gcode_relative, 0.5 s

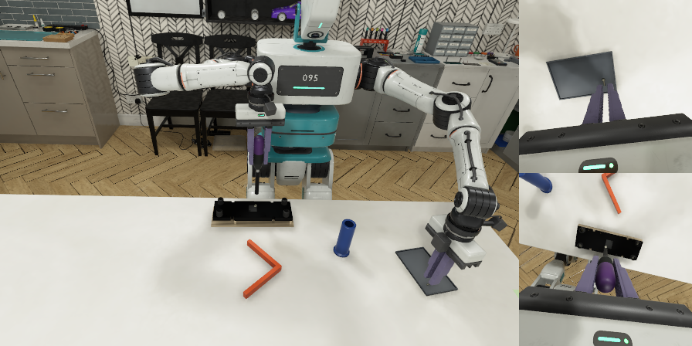R 340 -163 224, 1 0 -100, 8 -100 0, 31. L 617 294 42, 0 1 -100, 99 17 1, 10. Base. Camera 1098 -203 718, -81 5 -58, 3 100 4

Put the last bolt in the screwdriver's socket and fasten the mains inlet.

T1 G91 G1 X0.0 Y0.0 Z0.0 A0.0 B0.0 C0.0 S20.8
T2 G91 G1 X-0.8 Y-0.9 Z-8.2 A0.0 B0.0 C0.0 S20.3
